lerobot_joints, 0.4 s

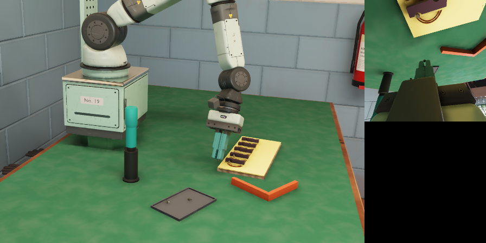R joints -1 53 -12 112 -46 24 -42, 410 -193 71, -9 -44 -90, 98 -20 0, 5. Camera 577 -1385 552, -21 93 -31, 97 24 4
{"j1.pos": -0.8, "j2.pos": 53.1, "j3.pos": -11.8, "j4.pos": 112.3, "j5.pos": -45.6, "j6.pos": 24.2, "j7.pos": -41.8, "grip.pos": 6}

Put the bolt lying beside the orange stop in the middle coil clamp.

{"j1.pos": 14.0, "j2.pos": 50.4, "j3.pos": 8.6, "j4.pos": 113.0, "j5.pos": -37.0, "j6.pos": 21.1, "j7.pos": -54.3, "grip.pos": 7}
